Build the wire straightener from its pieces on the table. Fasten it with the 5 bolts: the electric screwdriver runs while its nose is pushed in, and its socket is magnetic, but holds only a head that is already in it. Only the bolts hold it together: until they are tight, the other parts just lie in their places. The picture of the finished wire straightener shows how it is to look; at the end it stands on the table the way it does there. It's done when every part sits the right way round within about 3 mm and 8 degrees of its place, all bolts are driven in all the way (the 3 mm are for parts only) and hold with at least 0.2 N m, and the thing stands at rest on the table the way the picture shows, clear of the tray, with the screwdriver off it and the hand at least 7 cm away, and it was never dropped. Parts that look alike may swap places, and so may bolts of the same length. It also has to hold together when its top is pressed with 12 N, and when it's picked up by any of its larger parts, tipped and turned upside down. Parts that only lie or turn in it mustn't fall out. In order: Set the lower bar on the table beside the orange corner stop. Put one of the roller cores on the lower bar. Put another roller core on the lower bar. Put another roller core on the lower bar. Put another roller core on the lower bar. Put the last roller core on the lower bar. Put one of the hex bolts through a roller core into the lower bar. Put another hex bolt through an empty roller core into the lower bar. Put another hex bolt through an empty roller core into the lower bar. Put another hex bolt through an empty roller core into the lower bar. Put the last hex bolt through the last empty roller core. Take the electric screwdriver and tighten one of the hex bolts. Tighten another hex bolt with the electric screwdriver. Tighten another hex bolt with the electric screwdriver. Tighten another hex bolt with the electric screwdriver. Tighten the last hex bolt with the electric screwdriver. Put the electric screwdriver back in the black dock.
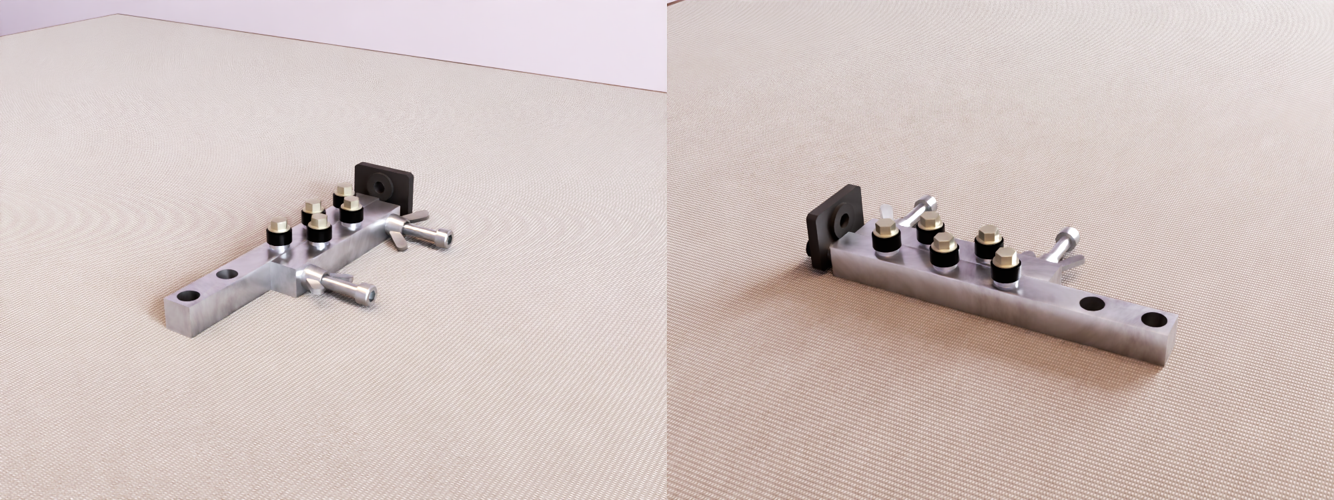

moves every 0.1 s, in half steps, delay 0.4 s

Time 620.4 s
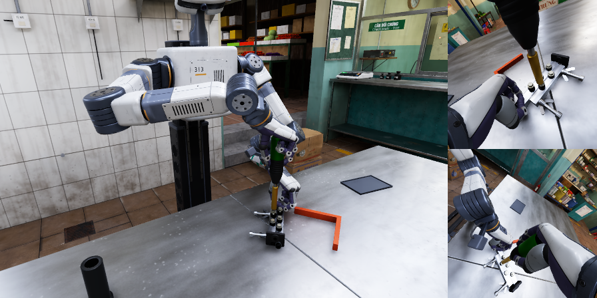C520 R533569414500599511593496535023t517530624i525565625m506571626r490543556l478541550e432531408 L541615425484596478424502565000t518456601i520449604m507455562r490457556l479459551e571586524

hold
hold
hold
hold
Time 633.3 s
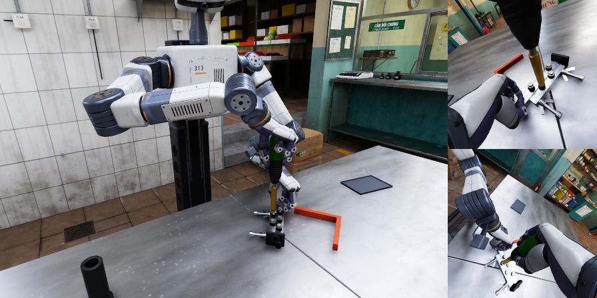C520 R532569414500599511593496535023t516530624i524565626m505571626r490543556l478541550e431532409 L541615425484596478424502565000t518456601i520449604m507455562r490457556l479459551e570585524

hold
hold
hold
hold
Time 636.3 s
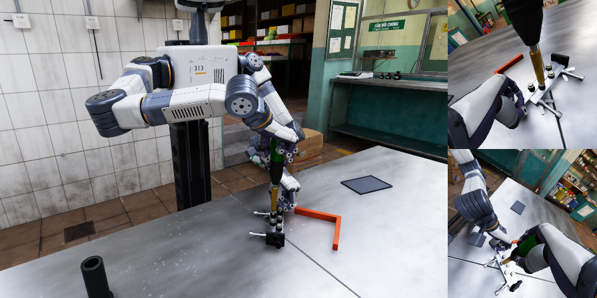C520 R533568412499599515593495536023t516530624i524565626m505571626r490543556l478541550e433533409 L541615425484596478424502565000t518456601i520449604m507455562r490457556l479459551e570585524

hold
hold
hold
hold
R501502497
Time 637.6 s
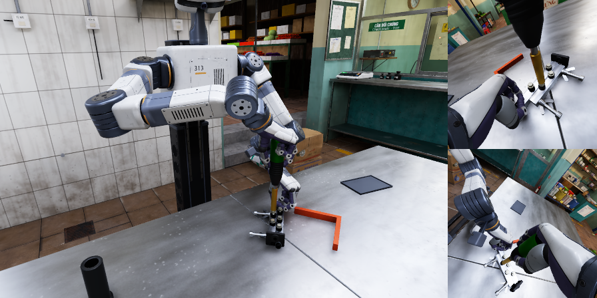C520 R533569412499599515593495536023t516530624i524565626m505571626r490543556l478541550e432534409 L541615425484596478424502565000t518456601i520449604m507455562r490457556l479459551e570585524

R503506501497500499500i499491497
R503506501497500499500t501526490
R503506501
R503504501498500501500
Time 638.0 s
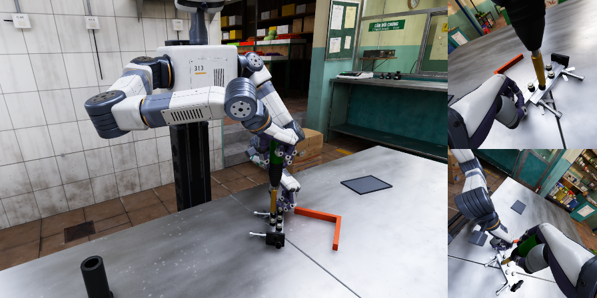C520 R532570413500599515593495536023t516529624i524565626m505571626r490543556l478541550e432534409 L541615425484596478424502565000t518456601i520449604m507455562r490457556l479459551e570585524

R503504501498500501500
R502500499i498491497
R502502499
R503502496
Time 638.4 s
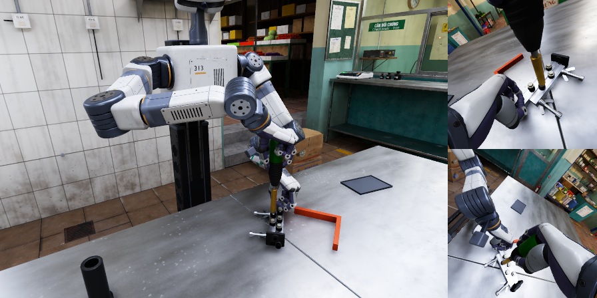C520 R532570414500599512593496536023t516530624i525564625m505571626r490543556l478541550e431534409 L541615425484596478424502565000t518456601i520449604m507455562r490457556l479459551e570585524

Rm501483493
R504502495500500500500t502526490
hold
R503502496
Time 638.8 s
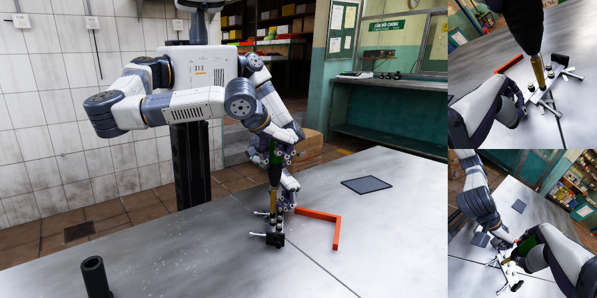C520 R532571414500599512593496536023t516530624i525564625m505571626r490543556l478541550e431534409 L541615425484596478424502565000t518456601i520449604m507455562r490457556l479459551e570585524

hold
hold
hold
hold
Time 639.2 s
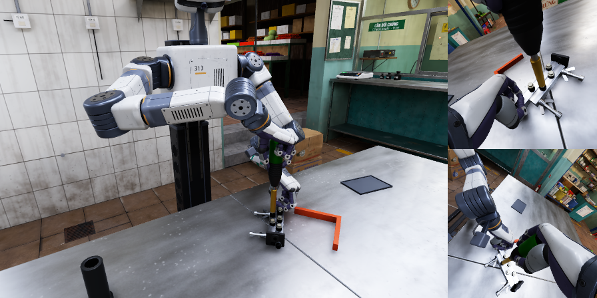C520 R532571414500599511593496536023t516530624i525564625m506571626r490543556l478541550e431534409 L541615425484596478424502565000t518456601i520449604m507455562r490457556l479459551e570585524

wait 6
Rt503526490
hold
hold
hold
hold
hold
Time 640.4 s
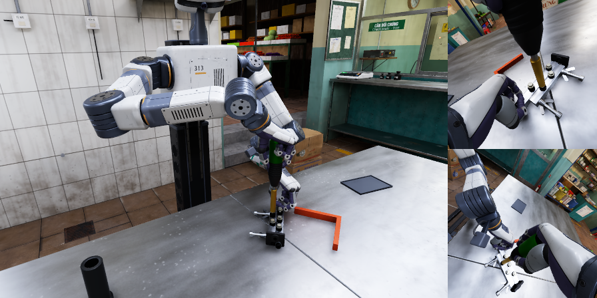C520 R532571414500599511593496536023t516530624i525564625m506571626r490543556l478541550e431534409 L541615425484596478424502565000t518456601i520449604m507455562r490457556l479459551e570585524

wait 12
Rt502527490
hold
hold
hold
hold
hold
hold
hold
hold
R502504495
Rt503527490
R503504494
hold
R504506495
hold
Rm499483494
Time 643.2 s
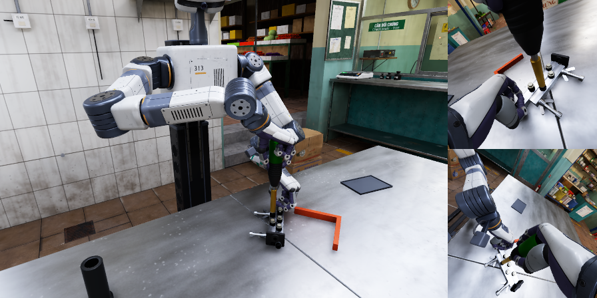C520 R532571414500599511593496536023t517530624i525565625m506571626r490543556l478541550e431534409 L541615425484596478424502565000t518456601i520449604m507455562r490457556l479459551e570585524

Rt501526490
hold
hold
hold
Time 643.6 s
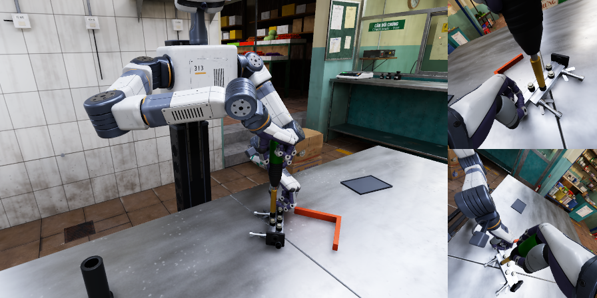C520 R533571414500599511593496536023t518530624i525565625m506571626r490543556l478541550e432534409 L541615425484596478424502565000t518456601i520449604m507455562r490457556l479459551e570585524

hold
Re501510502
hold
Rt500526490
hold
R503504496
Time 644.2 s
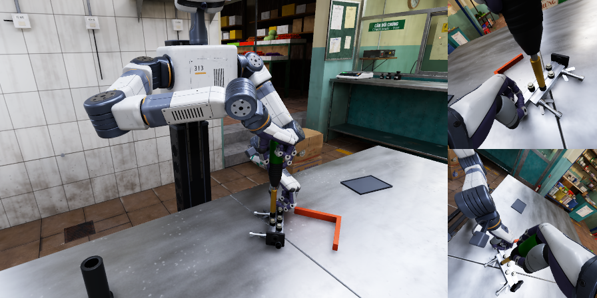C520 R533571414500599511593496536023t518530624i525565625m505571626r490543556l478541550e432534409 L541615425484596478424502565000t518456601i520449604m507455562r490457556l479459551e570585524

hold
hold
hold
Rm501483494
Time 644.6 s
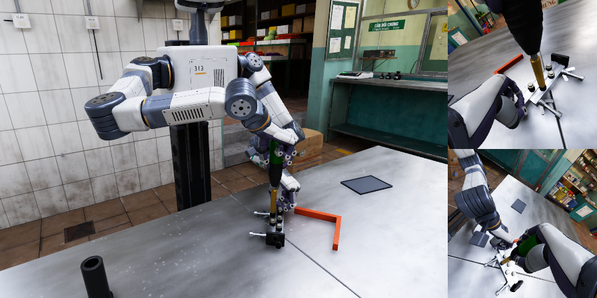C520 R533571414500599511593496536023t517530624i525565625m505571626r490543556l478541550e432535409 L541615425484596478424502565000t518456601i520449604m507455562r490457556l479459551e570585524

hold
Rt500526490
hold
hold
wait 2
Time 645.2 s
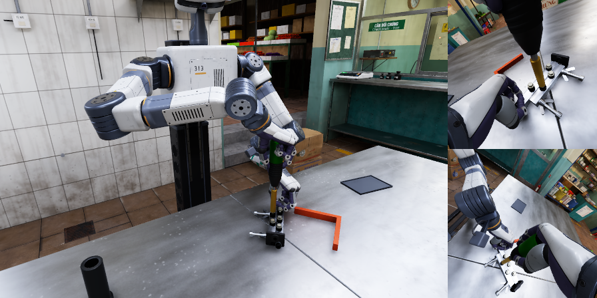C520 R533571414500599511593496536023t517530624i525565625m506571626r490543556l478541550e432535409 L541615425484596478424502565000t518456601i520449604m507455562r490457556l479459551e570585524

hold
hold
hold
hold
hold
Rt500526490
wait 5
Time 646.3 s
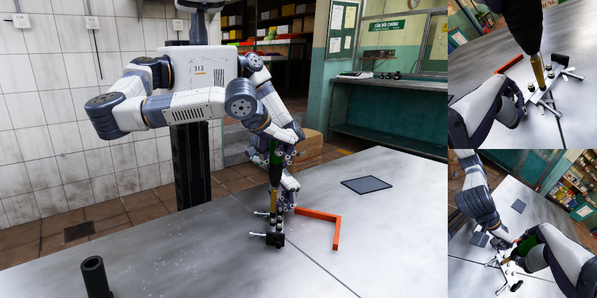C520 R533571414500599511593496536023t517530624i525565625m506571626r490543556l478541550e432535409 L541615425484596478424502565000t518456601i520449604m507455562r490457556l479459551e570585524

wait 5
Ri498491498
hold
hold
hold
hold
Rt500527489
R502508495
R502510495
R502510495
R503510496
R503512496
hold
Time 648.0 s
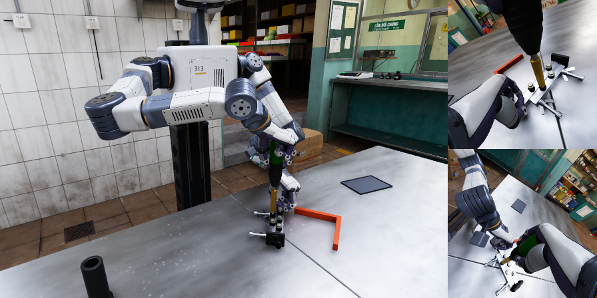C520 R532571414500599511593496536023t516530624i525565626m506571626r490543556l478541550e432535409 L541615425484596478424502565000t518456601i520449604m507455562r490457556l479459551e570585524

hold
R502512495m500482493
hold
hold
